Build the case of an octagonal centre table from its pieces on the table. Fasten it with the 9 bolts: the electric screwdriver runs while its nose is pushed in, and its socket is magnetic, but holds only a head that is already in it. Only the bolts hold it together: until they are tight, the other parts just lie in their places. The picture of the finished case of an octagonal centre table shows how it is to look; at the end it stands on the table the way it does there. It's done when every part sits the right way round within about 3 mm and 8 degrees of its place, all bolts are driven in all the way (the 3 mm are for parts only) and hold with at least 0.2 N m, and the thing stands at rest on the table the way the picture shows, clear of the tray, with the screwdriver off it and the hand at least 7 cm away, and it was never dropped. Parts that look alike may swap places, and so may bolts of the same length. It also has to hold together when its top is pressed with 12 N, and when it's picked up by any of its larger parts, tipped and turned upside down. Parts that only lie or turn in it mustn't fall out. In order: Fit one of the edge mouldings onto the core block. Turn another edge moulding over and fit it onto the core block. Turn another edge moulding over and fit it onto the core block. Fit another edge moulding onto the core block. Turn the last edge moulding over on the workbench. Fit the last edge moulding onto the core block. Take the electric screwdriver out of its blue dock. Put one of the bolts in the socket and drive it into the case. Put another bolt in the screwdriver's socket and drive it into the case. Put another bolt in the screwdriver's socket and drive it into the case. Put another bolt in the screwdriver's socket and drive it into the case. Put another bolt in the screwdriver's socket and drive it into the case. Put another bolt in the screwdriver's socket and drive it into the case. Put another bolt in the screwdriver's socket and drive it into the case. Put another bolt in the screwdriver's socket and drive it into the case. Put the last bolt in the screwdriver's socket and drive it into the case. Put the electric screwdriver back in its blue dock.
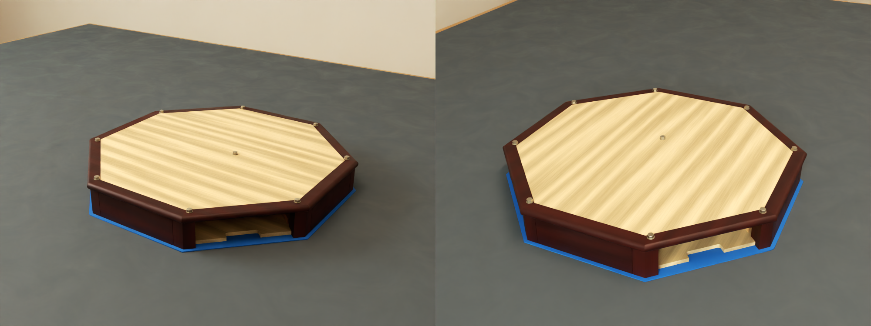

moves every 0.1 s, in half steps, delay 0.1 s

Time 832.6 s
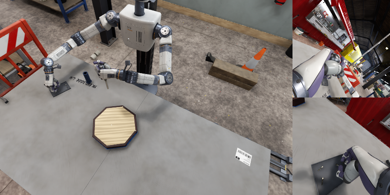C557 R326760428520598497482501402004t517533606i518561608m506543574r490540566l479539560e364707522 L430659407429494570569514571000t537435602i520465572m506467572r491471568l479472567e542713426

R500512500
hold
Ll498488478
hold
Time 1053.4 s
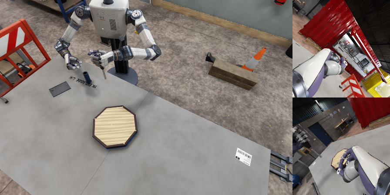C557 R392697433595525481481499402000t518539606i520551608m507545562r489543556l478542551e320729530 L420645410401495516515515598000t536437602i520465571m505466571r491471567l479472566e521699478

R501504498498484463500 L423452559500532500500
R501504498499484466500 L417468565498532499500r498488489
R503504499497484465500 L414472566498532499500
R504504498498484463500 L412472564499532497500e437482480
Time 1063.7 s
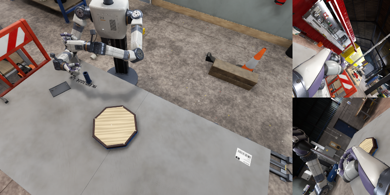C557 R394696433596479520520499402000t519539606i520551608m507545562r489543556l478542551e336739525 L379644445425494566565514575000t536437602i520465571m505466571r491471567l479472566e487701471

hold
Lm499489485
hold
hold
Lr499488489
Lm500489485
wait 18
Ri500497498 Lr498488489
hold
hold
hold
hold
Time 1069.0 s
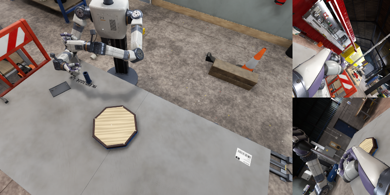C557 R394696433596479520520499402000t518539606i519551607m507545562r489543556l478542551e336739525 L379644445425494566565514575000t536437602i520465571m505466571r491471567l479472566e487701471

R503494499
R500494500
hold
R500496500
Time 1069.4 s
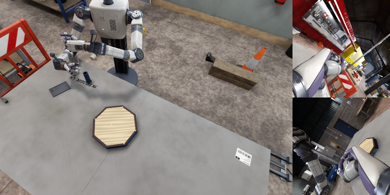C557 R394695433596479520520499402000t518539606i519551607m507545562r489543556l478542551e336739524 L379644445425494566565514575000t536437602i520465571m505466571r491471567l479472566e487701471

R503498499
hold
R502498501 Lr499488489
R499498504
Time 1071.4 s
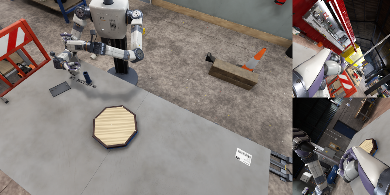C557 R393694433597479516516499401000t518539606i519552608m507545562r489543556l478542551e336739525 L379644445425494566565514575000t536437602i520465571m506466571r491471566l479472566e487701471

R504500501500506500500 Ll499487480
R503500502500496500500
R502500501500486500500
R500500500500484500500 Lm499489485
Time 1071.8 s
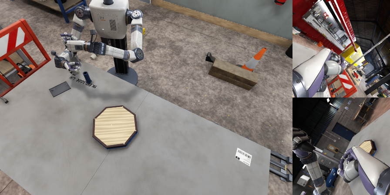C557 R394694433597479514514499401000t518539606i519552608m507545562r489543556l478542551e336740527 L379644445425495566565514575000t536437602i520465571m506466571r491471566l479472566e487701471

R500502500e502490489
R500506500
hold
hold
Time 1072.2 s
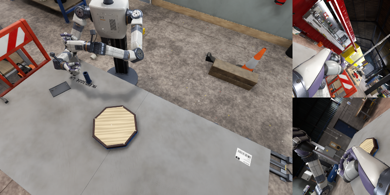C557 R394695433596479519520499402000t518539606i519552608m507545562r489543556l478542551e336738525 L379644445425494566565514575000t536437602i520465571m505466571r491471566l479472566e487700471

hold
hold
hold
hold
hold
hold
Lm500489486
hold
hold
hold
Lr499488489
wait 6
Lm501489485
hold
hold
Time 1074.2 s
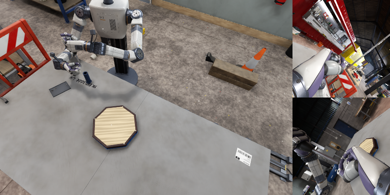C557 R394695433596479519520499402000t518539606i519552608m507545562r489543556l478542551e336738525 L379644445425494566565514575000t536437602i520465571m506466571r491471566l479472566e487701471

Lm500489485
hold
Li501492484
Ll499487481
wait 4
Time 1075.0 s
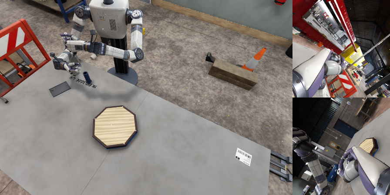C557 R394695433596479519520499402000t518539606i519552608m507545562r489543556l478542551e336738525 L379644445425494566565514575000t536437602i519465571m506466571r491471566l479472566e487701471

hold
Lm499489485
Li502492484
hold
hold
hold
Lm500489485
hold
hold
hold
hold
Lr498488490
hold
Rt500505497
hold
hold
hold
hold
hold
Lr499488489
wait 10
Lm501489485
Ll498488480
Lr498488489
Lm500489485
hold
hold
hold
Ll500487480
hold
hold
Ll499488480
hold
Ri500497499 Lr499488489
Lm499489485
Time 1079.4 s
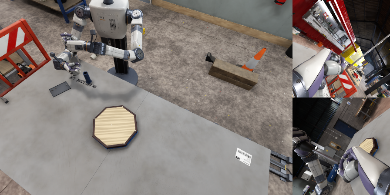C557 R394695433596479519520499402000t518539606i519552608m507545562r489543556l478542551e336738525 L380644445425494566565514575000t536437602i520465571m506466571r491471567l479472566e487701471

hold
hold
Ll498488480
hold
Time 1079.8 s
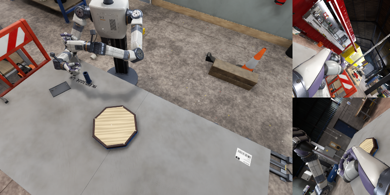C557 R394695433596479519520499402000t518539606i519552608m507545562r489543556l478542551e336738525 L379644445425494566565514575000t536437602i520465571m505466571r491470567l478472566e487701471

hold
hold
hold
Lm500489485
Ll499487480
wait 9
Lr498488489l499487480
hold
Lm501489484
hold
hold
hold
Lm500489485
hold
hold
Lr499488489
hold
hold
hold
Lm499489485
hold
Ri501496498
hold
Lm500489485
hold
hold
hold
hold
hold
Rt500504498i500497499
Rt500501499i500499499
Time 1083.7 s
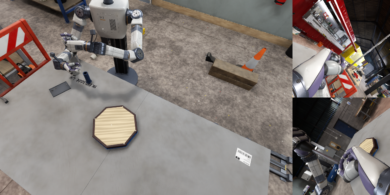C557 R394695433596479519520499402000t518539606i519552608m507545562r489543556l478542551e336738525 L379644445425494566565514575000t536437602i520465571m505466571r491471567l479472566e487701471

Rt500499500i500501500 Lr498488489
Rt500497500i500503500
Rt500495500i500505500
Rt500491501i499509500m500499505r500499502l500499501
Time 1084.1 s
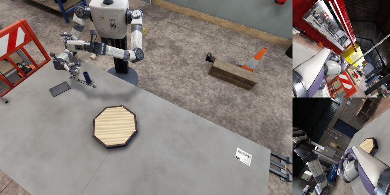C557 R394695433596479519520499402000t518537606i519554608m507545562r489543556l478542551e336738525 L379644445425494566565514575000t536437602i520465571m505466571r491471567l479472566e487700471

Rt500496500m500499506r500498506l501498505
Rm500500506r500499504l500499504 Li501492484
R497500501m500500506r501497504l501498504
R482504498m500500505r501498504l501498503
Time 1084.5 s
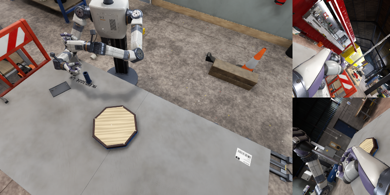C557 R394695433596479519520499402006t518532606i518562608m507544569r490542560l478540555e336738525 L379644445425494566565514575000t536437602i519465571m505466571r491471567l479472566e487701471

R464510496499500502500m500499504l501499503
R446518495496498509500r500500502 Ll499488480
R437528494493496517500r499501502l500501502 L500500500
R432536494490496527500i500499500 L508510488498496499500r499488489
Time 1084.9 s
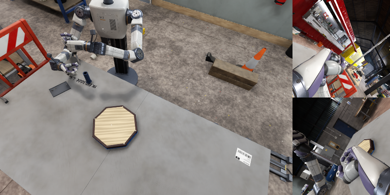C557 R386698432596483520520499402005t518532606i518562608m507543574r490540564l479539558e334737525 L379644445425494566565514575000t536437602i519465571m505466571r491471567l479472566e487701471

R436544496490496534500 L518522473498490499500
R437546497488494537500r500500501 L531536453498484499500
R438548500486494539500 L542546439500480500500e536522511
R438548500486494539500 L546554430500478500500
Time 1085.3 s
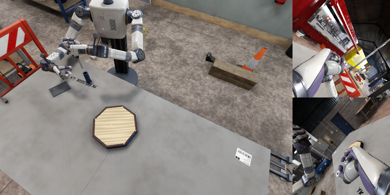C557 R373707432597506524524496403005t518532606i518561608m507543574r490540566l479539560e327732523 L383649438420494560559515580000t536437602i519465571m505466571r491471567l479472566e490703472

R438548500488494540500 L547560428500476500500
R438546500488494540500t500501500 L547562428498476499500i502492484
R442544500488494537500 L546562430499476497500
R441544499486494539500t500502499i500497499m500500499r500500499l500500499 L548562426499474497500
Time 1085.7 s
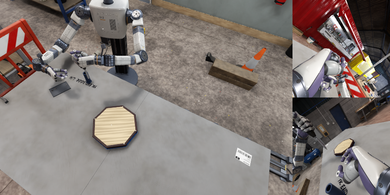C557 R361718432591533526529495404004t518533606i518561608m507543574r490540566l479539560e321725522 L392661423412494547545515588000t536437602i520465571m505466571r491471567l479472566e495709475

R440546497486494539500t500504498i500495498m500500497r500500497l500500497 L549560425500474500500
R437546497488494540500t500500501i499500500m500500501r501500500l500499500 L549562422500474500500
R438548500488496540500t500499501i500501501r500500501l500500501 L549564422500476500500
R438546500488496537500t500499501 L545562427498476499500m501489485
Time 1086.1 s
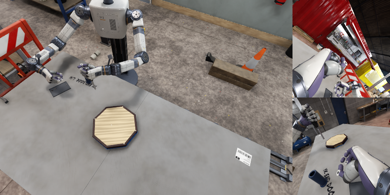C557 R348728431578558525534495406001t518535606i518559607m507543573r490540565l479539558e317720520 L402674407405494530529514595000t536437602i520465571m505466571r491471566l479472566e498714479

R439548498486494539500t500499500 L545562431499474497500e499516509
R441546499486494539500t500501500 L544566433499474497500
R444548502488494540500e482482510 L543570435501474498500
R443550503486494539500 L536572445500478500500
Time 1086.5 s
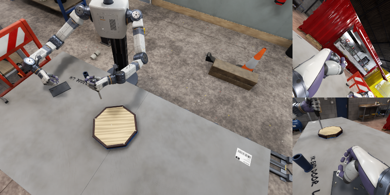C557 R336738431559578522539497408002t518534606i518560608m507543574r490540566l479539559e314716521 L411687392401494514513515598000t536437602i520465571m506466571r491471566l479472566e496718481

R443552503488494537500 L526566457500480500500m500489486
R446556503488496537500 L516556475498486499500
R450558500488496537500 L508544488
R457560500489496536500 L502524497r498488489
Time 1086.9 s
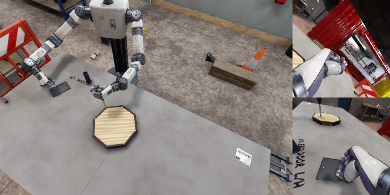C557 R324749431536592516542499409001t518535606i518560608m507543574r490540566l479539559e311714523 L416700384400494502501515599000t536437602i520465571m506466571r491471566l479472566e492722483

R463560502489496531500 L500508500501500498500m499489485
R476554504493496522500
R488546504
R499526502
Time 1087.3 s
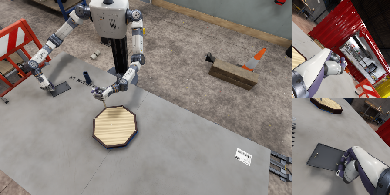C557 R317761431518598512545502411001t518535606i518560608m507543574r490540566l479539559e310716526 L416702383400494502501515599000t536437602i520465571m505466571r491471566l479472566e491723484

R500512500
hold
hold
hold
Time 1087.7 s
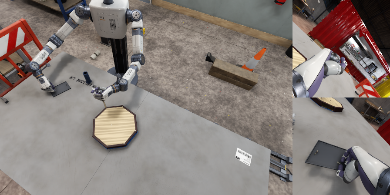C557 R317763431518598511545502411001t518535606i518560608m507543574r490540566l479539559e311717526 L416702383400494502501514599000t536437602i520465571m505466571r491471566l479472566e491723484

hold
hold
hold
hold
hold
Lm500489485
hold
hold
hold
Lr499488489
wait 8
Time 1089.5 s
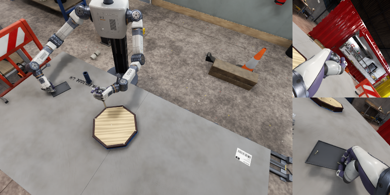C557 R317763431518598511545502411001t518535606i518560608m507543574r490540566l479539559e311717526 L416702383400494502501514599000t536437602i520465571m505466571r491470566l479472566e491723484

hold
hold
hold
hold
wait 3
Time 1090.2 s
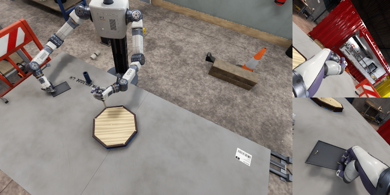C557 R317763431518598511545502411001t518535606i518560608m507543574r490540566l479539559e311717526 L416702383400494502501514599000t536437602i520465571m505466571r491470566l479472566e491723484

hold
hold
hold
Ll499488481
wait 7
Lm501489485r498488490
hold
hold
Lm500489485
hold
hold
hold
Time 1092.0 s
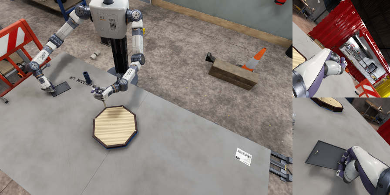C557 R317763431518598511545502411001t518535606i518560608m507543574r490540566l479539559e311717526 L416702383400494502501514599000t536437602i520464571m506466571r491470567l479472566e491723484

hold
Lr499488489
hold
Lm499489485
hold
hold
hold
Lr498488489
Lm500489485
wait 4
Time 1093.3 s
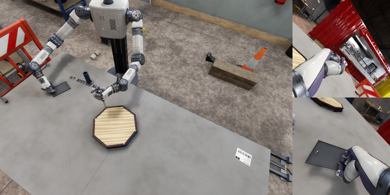C557 R317763431518598511545502411001t518535606i518560608m507543574r490540566l479539559e311717526 L416702383400494502501514599000t536437602i520465571m505466571r491470567l479472566e491723484

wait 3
R500500500500498500500 L500500500
R501502498500494500500 L498502499
R504506498 L497504501r499488489
R504508498 L497504501
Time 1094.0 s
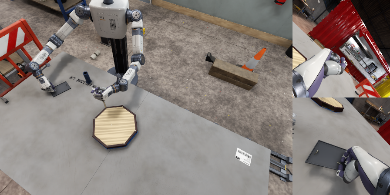C557 R317763431518598512546502411001t518535606i518560608m507543574r490540566l479539559e312717525 L416702383400494502501514599000t536437602i520465571m505466571r491470567l479472566e490723484

L497504501i501492483
R499504502t500499501 L498504499
hold
hold
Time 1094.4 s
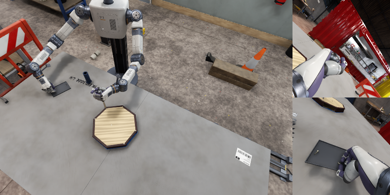C557 R317764431518598512547502412001t518535606i518560608m507543574r490540566l479539559e312717524 L415703383400494502501515599000t536437602i519465571m505466571r491470566l479472566e490724484

Rt499498501
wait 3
Ll498488480
Li502492484
hold
Rt499498502 Ll499488480
Rt499497502
hold
hold
Rt499503501i500495500 L499500502r498488489
R499506502 L499502502
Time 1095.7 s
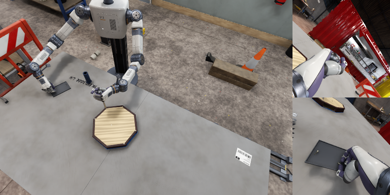C557 R317764431518598512547502412001t518535606i518559608m507543574r490540566l479539559e312717524 L415703383400494502501514599000t536437602i520465571m505466571r491470566l479472566e490724484

Rt500504500i501495500 L499504502l500487480
Ri501495500 L498504499
L498504499501500498500
Rt500503500 L500504500l499488480
